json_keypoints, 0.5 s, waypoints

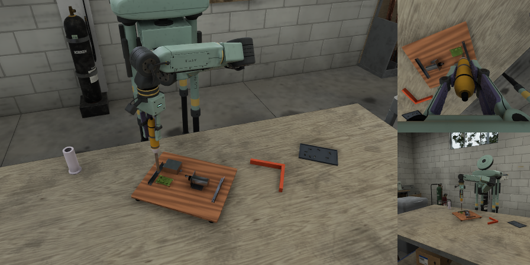R 602 -137 224, -2 0 -100, -83 -56 2, 29. Base. Camera 1392 -207 779, -78 22 -58, 28 96 -1
{"arm": {"points": [605.0, -137.2, 343.9, 622.6, -123.6, 223.5, 582.3, -151.0, 224.4]}, "base": [0.0, 0.0, 0.000]}

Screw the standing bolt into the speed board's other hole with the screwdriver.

{"arm": {"points": [600.4, -139.1, 333.2, 605.7, -133.9, 213.1, 589.2, -145.2, 213.5]}}
